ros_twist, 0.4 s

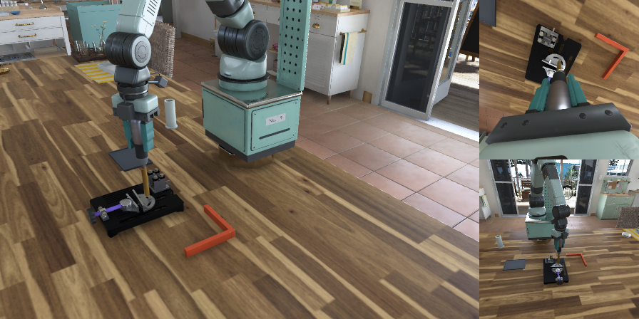R 406 109 199, 0 0 -100, -53 85 0, 34. Camera 706 935 613, -51 -71 -47, -81 58 1

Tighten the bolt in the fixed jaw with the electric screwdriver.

twist: {linear: {x: 0.010, y: 0.000, z: 0.001}, angular: {x: 0.00, y: 0.00, z: -0.51}}
gripper: {position: 0.000}
